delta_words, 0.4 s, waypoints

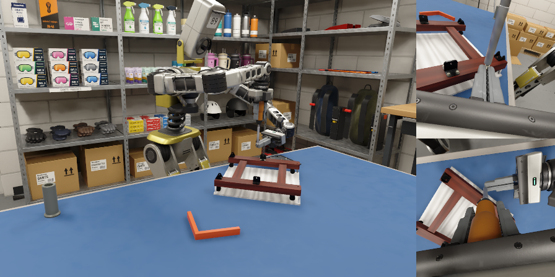R 233 270 1372, 0 100 1, 79 0 61, 35. L 241 406 1382, -77 21 -60, -61 0 79, 2. Base. Camera 507, 0 26 96, 100 -1 0

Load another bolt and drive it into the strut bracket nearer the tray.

R down 4 tipnear 1 close 35 L up 1 tipaway 0 close 2 B500500499
